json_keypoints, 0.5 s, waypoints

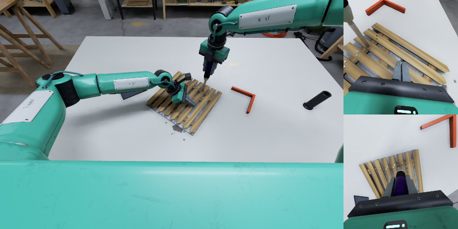R 634 -169 169, 0 -1 -100, -64 -77 1, 29. L 536 -101 36, -12 -70 -70, -99 17 -1, 2. Base. Camera 122 1 606, 52 0 -85, 1 -100 0
{"right": {"points": [634.5, -167.7, 288.5, 650.0, -149.8, 168.4, 618.4, -187.5, 168.7]}, "left": {"points": [550.4, -17.2, 120.2, 525.5, -99.6, 35.9, 546.8, -103.3, 36.0]}, "base": [0.0, 0.0, 0.000]}

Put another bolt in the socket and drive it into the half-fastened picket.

{"right": {"points": [633.6, -168.3, 280.4, 640.2, -161.7, 160.3, 627.4, -177.0, 160.4]}, "left": {"points": [550.5, -17.2, 117.3, 526.2, -99.0, 32.4, 545.9, -102.5, 32.4]}}
